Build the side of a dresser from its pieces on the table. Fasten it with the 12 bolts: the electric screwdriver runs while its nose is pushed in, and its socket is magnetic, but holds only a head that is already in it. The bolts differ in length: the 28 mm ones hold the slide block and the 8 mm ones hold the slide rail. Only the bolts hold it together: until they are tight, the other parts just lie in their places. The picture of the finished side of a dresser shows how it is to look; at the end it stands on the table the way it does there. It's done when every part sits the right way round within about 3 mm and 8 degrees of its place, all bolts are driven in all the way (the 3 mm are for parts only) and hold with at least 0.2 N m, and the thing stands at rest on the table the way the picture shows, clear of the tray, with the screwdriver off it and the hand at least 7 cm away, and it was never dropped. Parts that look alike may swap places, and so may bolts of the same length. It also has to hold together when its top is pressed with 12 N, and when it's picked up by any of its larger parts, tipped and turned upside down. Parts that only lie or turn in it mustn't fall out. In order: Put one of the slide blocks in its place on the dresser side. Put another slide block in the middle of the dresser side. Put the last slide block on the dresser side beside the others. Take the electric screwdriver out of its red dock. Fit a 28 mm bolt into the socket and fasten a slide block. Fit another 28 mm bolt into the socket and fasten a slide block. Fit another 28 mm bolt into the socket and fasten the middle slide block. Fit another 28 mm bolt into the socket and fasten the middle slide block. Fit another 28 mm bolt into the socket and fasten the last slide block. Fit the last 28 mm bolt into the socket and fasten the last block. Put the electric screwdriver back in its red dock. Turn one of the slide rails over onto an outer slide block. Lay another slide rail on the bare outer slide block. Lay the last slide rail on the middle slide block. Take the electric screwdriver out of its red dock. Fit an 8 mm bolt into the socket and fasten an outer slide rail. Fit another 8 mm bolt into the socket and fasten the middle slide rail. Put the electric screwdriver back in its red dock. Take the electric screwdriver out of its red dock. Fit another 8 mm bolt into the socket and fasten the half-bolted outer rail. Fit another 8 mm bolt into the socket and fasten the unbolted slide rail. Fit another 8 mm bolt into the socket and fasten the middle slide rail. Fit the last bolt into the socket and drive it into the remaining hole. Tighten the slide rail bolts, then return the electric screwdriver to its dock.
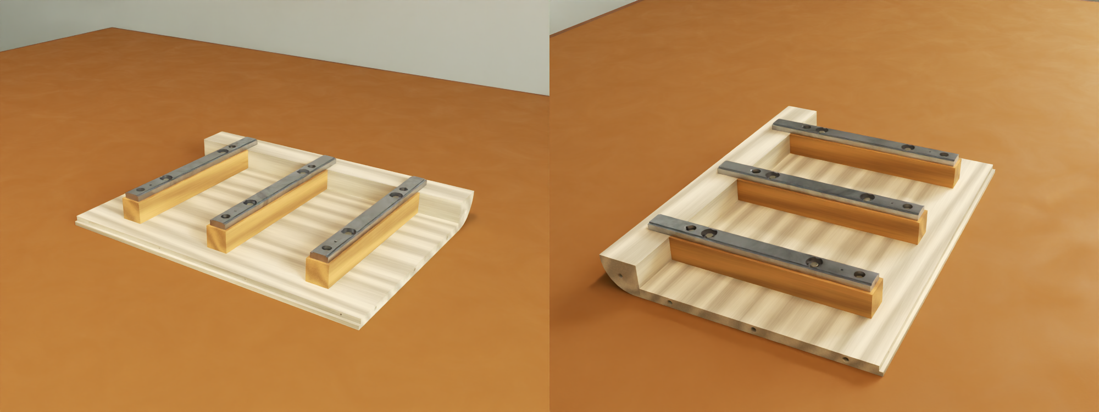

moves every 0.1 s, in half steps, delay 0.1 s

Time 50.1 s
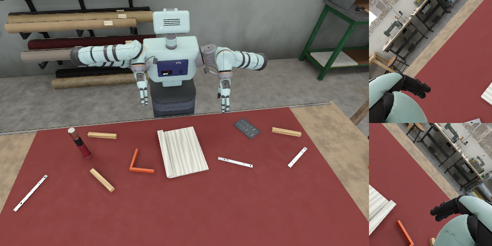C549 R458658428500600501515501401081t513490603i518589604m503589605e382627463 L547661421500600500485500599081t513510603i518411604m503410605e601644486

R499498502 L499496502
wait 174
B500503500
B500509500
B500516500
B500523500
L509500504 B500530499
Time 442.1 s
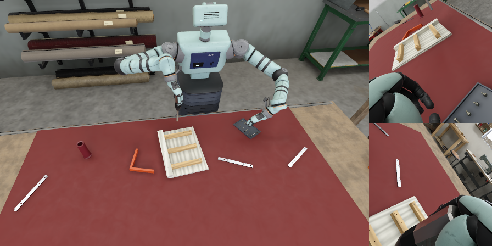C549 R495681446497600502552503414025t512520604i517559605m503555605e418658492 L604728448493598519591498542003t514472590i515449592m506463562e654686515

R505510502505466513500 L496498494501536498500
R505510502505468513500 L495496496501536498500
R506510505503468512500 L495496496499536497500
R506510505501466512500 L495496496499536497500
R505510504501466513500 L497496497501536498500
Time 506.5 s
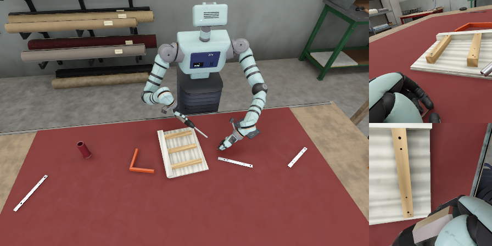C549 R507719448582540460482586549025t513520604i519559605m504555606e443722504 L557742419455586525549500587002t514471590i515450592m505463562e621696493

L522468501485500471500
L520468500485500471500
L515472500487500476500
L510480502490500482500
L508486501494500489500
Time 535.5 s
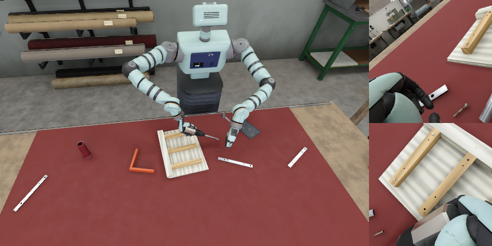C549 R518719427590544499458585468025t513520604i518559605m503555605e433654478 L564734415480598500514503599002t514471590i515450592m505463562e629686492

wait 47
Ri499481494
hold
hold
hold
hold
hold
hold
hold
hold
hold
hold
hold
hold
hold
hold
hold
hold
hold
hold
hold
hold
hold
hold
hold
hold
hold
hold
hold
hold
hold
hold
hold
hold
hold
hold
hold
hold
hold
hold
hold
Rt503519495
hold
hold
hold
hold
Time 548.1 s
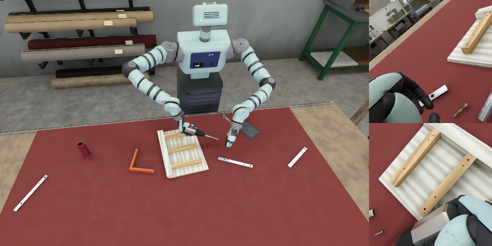C549 R518719427590544499458585468025t514520604i518559605m503555605e433654478 L564734415480598500514503599002t514471590i515450592m505463562e629686492

hold
hold
hold
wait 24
Rt502519495
hold
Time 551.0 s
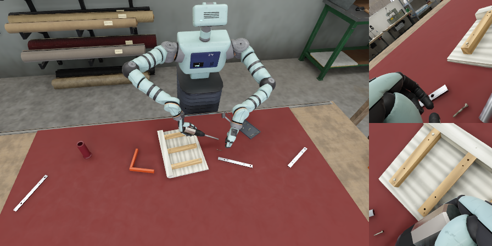C549 R518719427590544499458585468025t513520604i518559605m503555605e433654478 L564734415480598500514503599002t514471590i515450592m505463562e629686492

hold
hold
hold
R499490497501498498500
R498482486501494498500
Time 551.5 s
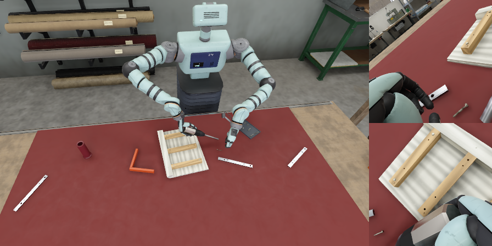C549 R518719426590543499459585468025t513520604i518559605m503555605e433654478 L564734415480598500514503599002t514471590i515450592m505463562e629686492

R490474469498488499500
R483466455496484498500
R480466438497478497500
R480476423498474495500
R482490419498472495500
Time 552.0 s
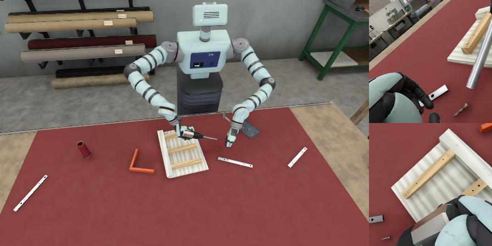C549 R514713414590542513466586461025t513520604i518559605m503555605e435657476 L564734415480598500514503599002t514471590i515450592m505463562e629686492

R484502425497474497500
R487506441497480497500
R493502462497486497500
R497498483498492499500
R501496498
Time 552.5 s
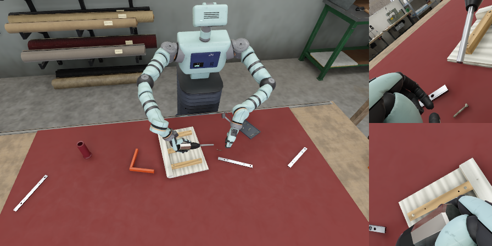C549 R510714398587538531478586455025t513520604i518559605m503555605e452666468 L564735415480598500514503599002t514471590i515450592m505463562e629686492

hold
hold
hold
Rt504519494
hold
hold
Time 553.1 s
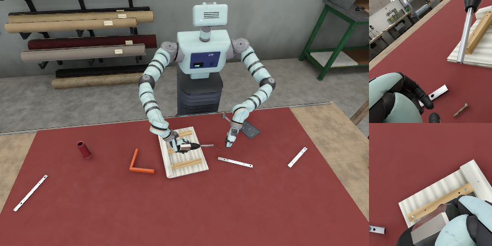C549 R510714397587539531477586455025t513520604i518559605m503555605e454667467 L564735415480598500514503599002t514471590i515450592m505463562e629686492

hold
Rt502519495
hold
hold
hold
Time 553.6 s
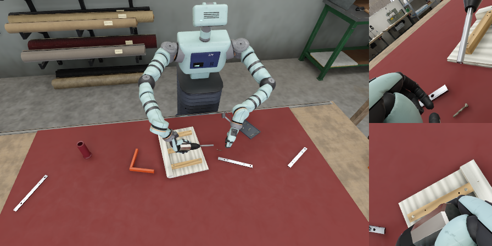C549 R510714397587539531477586455025t513520604i518559605m503555605e454667467 L564735415480598500514503599002t514471590i515450592m505463562e629686492

hold
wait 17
L499498502
L495502502
Rt503520494 L488510501
L482520501
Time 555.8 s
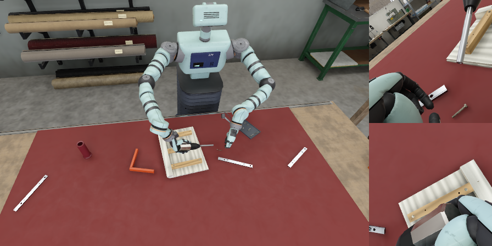C549 R510714397587539531477586455025t513520604i518559605m503555605e454667467 L563735415480598500514503599002t514471590i515450592m505463562e628686492

L478530501
L476534500
L476534500
L480528500
R500494504 L488522501
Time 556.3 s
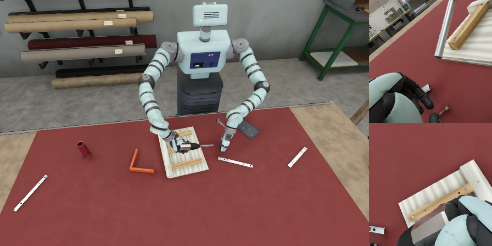C549 R510714397587539531477586455025t513520604i518559605m503555605e454667467 L557745414480598501514502599002t514471590i515450592m505463562e622691491

L497514503497498501500
L498510504
L501506503
hold
hold
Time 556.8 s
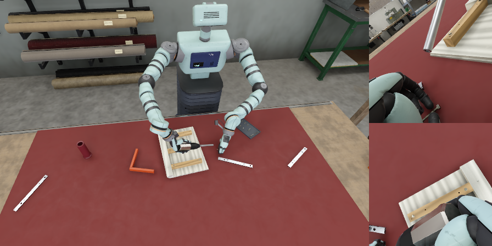C549 R510714398587539530477586455025t513520604i518559605m503555605e454667467 L556748414479598499513503599002t514471589i515450592m505463562e619694491

Lt500502501
Lt500501501i500501500
L501504503t501494498i501507497m500500499
Lt502487494i503513492m500500497
Lt502483491i503515490
Lt502486493i503512492m500500497
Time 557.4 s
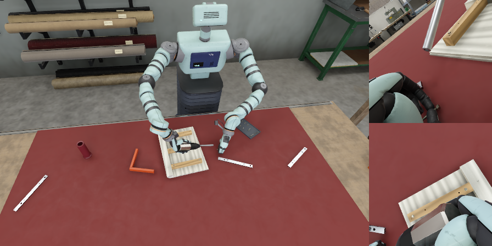C549 R510714398587539531477586455025t513520604i518559605m503555605e454667467 L556749414479598500513503599000t515467587i516455589m506463560e619694491

Lm500500497
hold
L502500501i503513492m500500497
L500498500
Lm500500498
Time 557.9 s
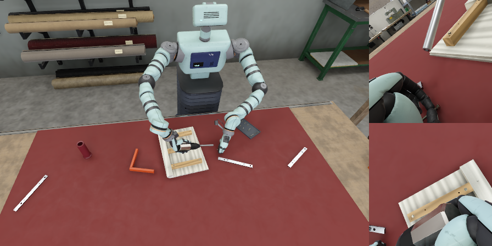C549 R510714398587539531477586455025t513520604i518559605m503555605e454667467 L556748414479598499513503599000t515466588i516456589m506463556e619694491

L502498501t502486492i503513491m500500498
Rm501496499
Lm500499498
L502496501
hold
L501496503t502486491i503513490
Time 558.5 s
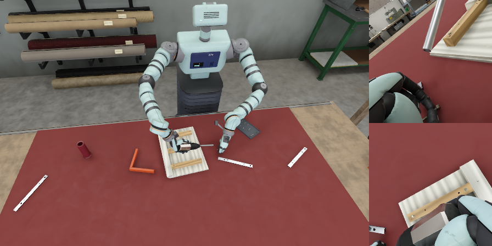C549 R510714398587539531477586455025t513520604i518559605m504555606e454667467 L556748414479598499513503599000t515466588i516456590m506462553e619694491

hold
L501494503
hold
hold
L500496504
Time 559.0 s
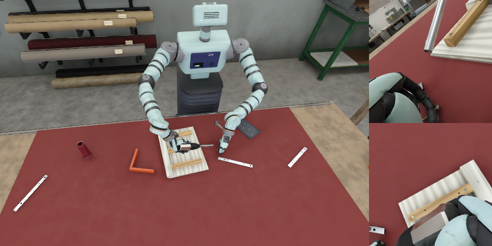C549 R510714397587539531477586455025t513520604i518559605m504555606e454667467 L556748413479598499513503599000t515466588i516456590m506462553e619694491

L500494504
hold
L503494503
L503492503
L500490504
L500488504
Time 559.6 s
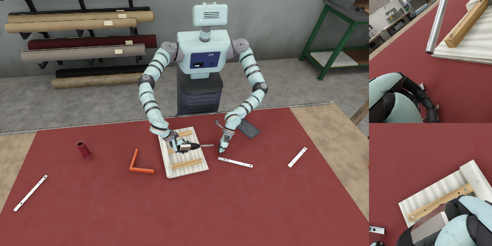C549 R510714397587539531477586455025t513520604i518559605m504555606e454667467 L556747414479598499513503599000t515466588i516456590m506462553e619693491

L501486503
L501486503
Rt504519494 L500486504
Rm500496498 L500488504
hold
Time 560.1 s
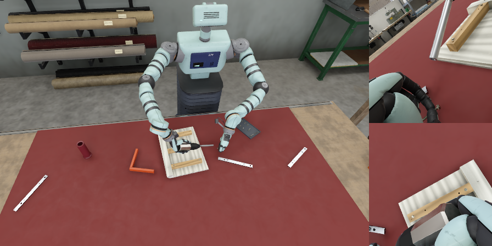C549 R510714397587539531477586455025t514520604i518559605m504555606e454667467 L556744414479598499513503599000t515466588i516456590m506462553e620692491

hold
Rt502520494
hold
hold
hold
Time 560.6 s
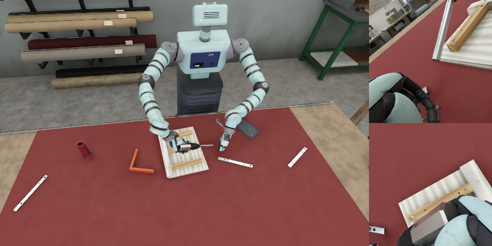C549 R510714397587539531477586455025t514520604i518559605m504555605e454667467 L556744414479598499513503599000t515466588i516456590m506462553e620692491

hold
hold
hold
Rt502519494
hold
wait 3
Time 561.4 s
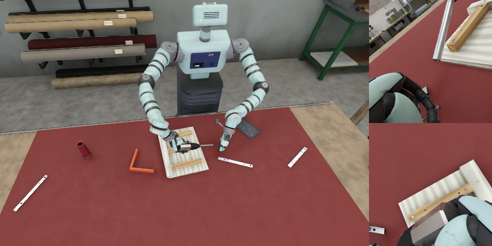C549 R510714397587539531477586455025t514520604i518559605m504555605e454667467 L556744414479598499513503599000t515466588i516456590m506462553e620692491

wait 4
L506496505500496500500t502488493i503511492
L513496506502492501500t502489494i502510493
Rt502519495 L524496511502484501500t502490494
L538496517500476500500t502491495i502509494
L546498521500468500500t501491495
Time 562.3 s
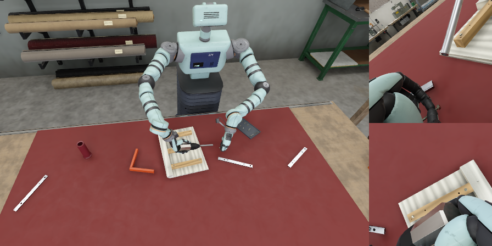C549 R510714397587539531477586455025t514520604i518559605m504555605e454667467 L560744415479598498504502600000t515466589i516456590m506462553e622692492

Rm501497499 L547498521503464499500i501508494e523504513
Rt502520494 L548498524503464499500t501492495i502508495
L550498525502466501500
L543500522499472506500
L530500516497478512500
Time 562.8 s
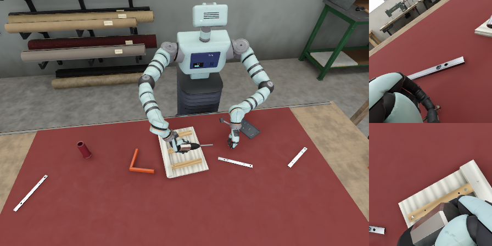C549 R510714397587539531477586455025t513520604i519559605m504555605e454667467 L574744421479597492470501595000t515466589i516456590m506462553e632695498

R502496505e512514499 L519502511496486518500i502507495
R504496506m500496499 L510502507491494525500
R511500509t504519494 L505502504489498528500
R522504514e507516499 L503502503489500528500
R529508518 L503502503488500526500
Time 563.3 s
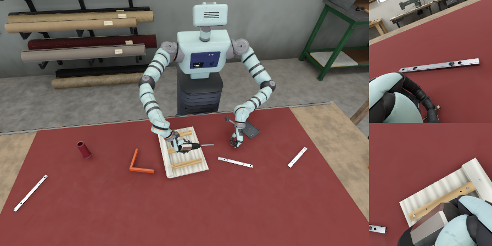C549 R512715398587539531477586455025t513520604i519559605m504555605e454668467 L576745421461591485463500593000t515466589i516456590m506462553e636699504

R536514518499502497500 L501502503490500522500
R539516520 L499498502493500516500
R541516521499502497500 L501498503496500509500
R540514523
R540514523 L499496502499500502500
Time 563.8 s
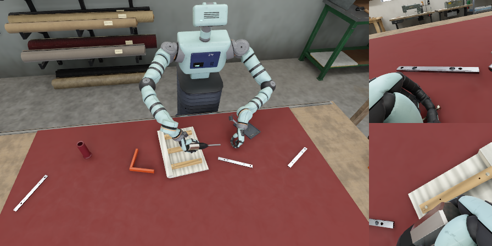C549 R522720403588538529478586454025t514520604i519559605m504555605e454672468 L576746421447583479464500593000t515466589i516456590m506462553e639702509

R537514521500502500500
R536512518499502497500
R530506516499502497500
R521502512
R510498507
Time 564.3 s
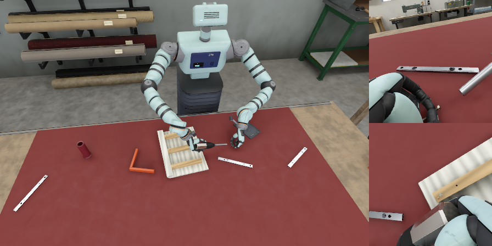C549 R532724407589537528478586455025t514520604i519559605m504555605e456675467 L576746421447582479464500593000t515466589i516456590m506462553e639703509

R503496503
hold
hold
hold
hold
Rm500497499
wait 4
Rt502519494
hold
hold
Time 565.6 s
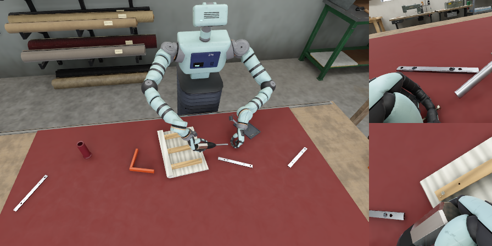C549 R533725407589537528478586455025t514520604i519559605m504555605e456675467 L576746421447582479464500593000t515466589i516456590m506462553e639703509

hold
Ri498480494
hold
Rt503519495
Ri499480494
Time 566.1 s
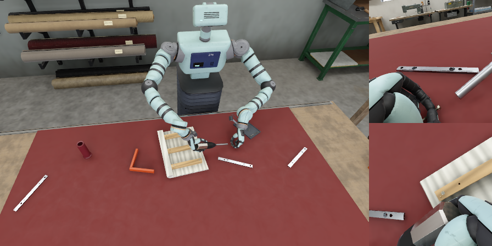C549 R533725407589537528478586455025t513520604i517559606m504555605e456675467 L576746421447582479464500593000t515466589i516456590m506462553e639703509

hold
hold
hold
Rt501519494
R500496504
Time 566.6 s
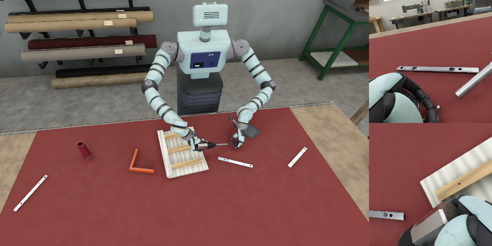C549 R533725407589537528478586455025t514520604i516559606m504555605e456675467 L576746421447582479464500593000t515466589i516456590m506462553e639703509

R503498503
R505500504
R509502504
R514504504
R515504505
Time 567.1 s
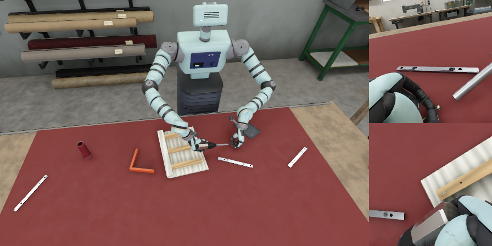C549 R534726407589537528478586455025t513520604i516560606m504556605e457675467 L576746421447582479464500593000t515466589i516456590m506462553e639703509

R515502507
R511500505
R507498503 L501494503
hold
hold
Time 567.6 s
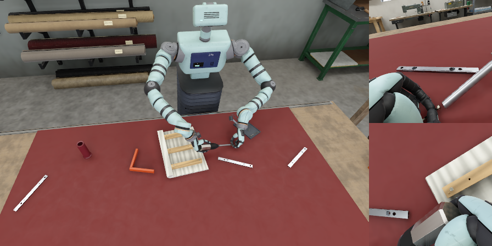C549 R538728407589537528478586455025t513520604i516560606m504556605e460677466 L576746421447582479464500593000t515466589i516456590m506462553e639702510

hold
R498496504t501519494
hold
Rt501519495
hold
hold
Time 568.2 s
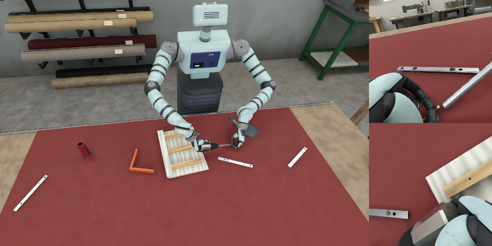C549 R538728407589537528478586455025t512520604i516559606m504556605e460677466 L576746421447582479464500593000t515466589i516456590m506462553e639702509

L498498504
hold
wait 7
R499494502
R502494501
R504496500
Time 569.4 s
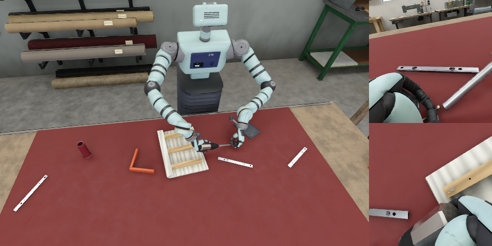C549 R538728407589537528478586455025t512520604i516559606m504556605e460677466 L576746421447582479464500593000t515466589i516456590m506462553e639703510

R506496501
R507496503t503519494
R505498504
R505498504 L499494502
R506496505i501481494 L499494502
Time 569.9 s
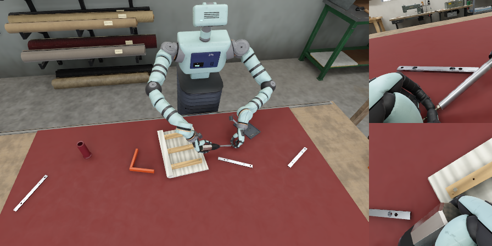C549 R539728407589537528478586455025t512520604i516559606m504556605e462677466 L576746421447582479463500593000t515466589i516456590m506462553e639703510

R506496505m500497500 Lt502492495
R506498507
R506498507t503519495
R506498507i498481493m500496499
R507498508
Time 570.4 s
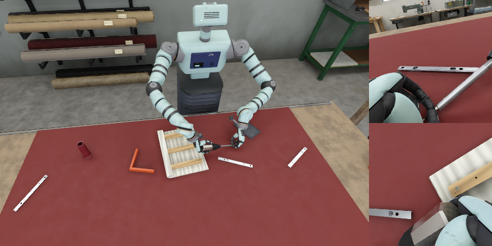C549 R540729407589537527478586455025t511520604i519559606m504556606e462677466 L576746421447582479463500593000t515466589i516455590m506462553e640702510

R508498510t504519495
R508498510
R509500509m500497499
R509500509
R509500509
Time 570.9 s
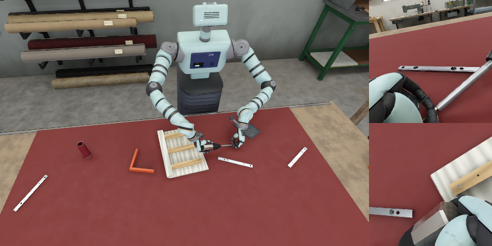C549 R541729408589537527478586455025t512520604i518559605m503555605e463678466 L577746421447582479463500593000t515466589i516455590m506462553e640702510

Rt504519495 L495496502
Lt502490495i502509495
R504498506
R502498505
R500496504
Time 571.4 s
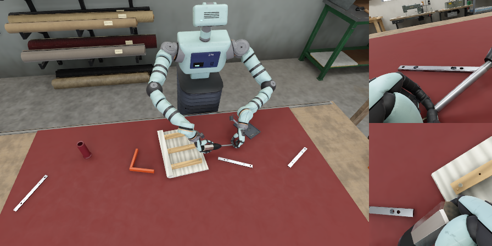C549 R542729408589537527478586454025t512520604i518559605m503555605e463678466 L577746422447582479463500593000t515466589i516455590m506462553e640703510

R498494504
R498494504
R498494504
hold
hold
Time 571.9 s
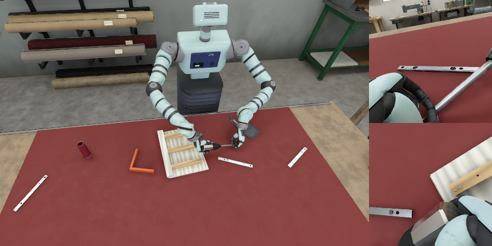C549 R541729407589537528478586455025t513520604i518559605m503555605e462678466 L576746422447582479463500593000t515466589i516455590m506462553e640703510

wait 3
Lt502491495i502508496
Lt501496498i501503498
Lt500501500i500499500
hold
Lt500502500i500498500
Lt500503500i499497500
